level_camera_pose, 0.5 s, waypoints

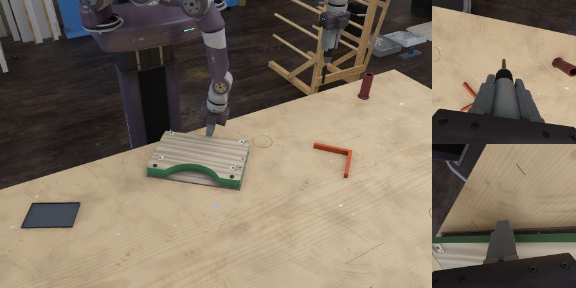R -31 863 1144, -21 98 1, 96 21 -21, 0. L 407 615 1350, 0 100 0, 89 0 46, 32. Base. Camera 899, 0 62 78, 100 1 0
R492716536479598501596521479000 L602654587500600500589500546032 B500500500

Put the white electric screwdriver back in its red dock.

R492716532479598501596521479000 L602653587500600500589500546022 B500499500
